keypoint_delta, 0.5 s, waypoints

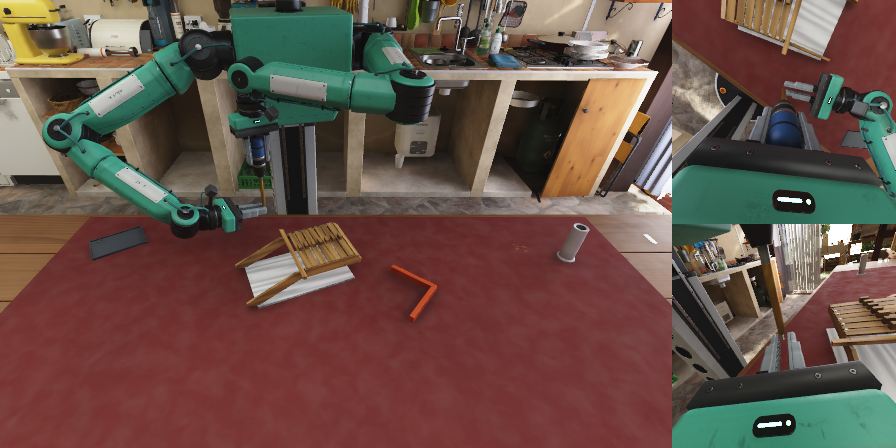R -214 584 854, 84 16 52, 52 0 -85, 12. L -203 423 860, -1 100 0, -85 -1 -52, 36. Base. Camera 700, 0 60 80, 100 -1 0

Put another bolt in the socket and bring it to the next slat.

R493495490500504499499504499 L507484502530500518469500480 B500500500
